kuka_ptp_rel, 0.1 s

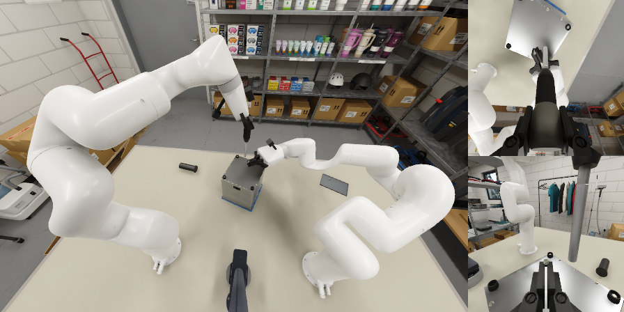R joints -56 60 80 123 32 62 -116, 409 -24 1012, -50 87 -4, 87 50 0, 2. L joints 2 -11 26 95 25 80 125, 427 12 1223, 6 -42 -91, 99 14 0, 34. Camera -81 9 1568, 68 8 -73, 11 -99 0

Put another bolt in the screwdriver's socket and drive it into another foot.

R: GRIP(1.7)
L: PTP_REL {A1 0.29, A2 -0.50, A3 0.41, A4 -0.30, A5 0.08, A6 0.42, A7 0.96}
L: GRIP(19.8)
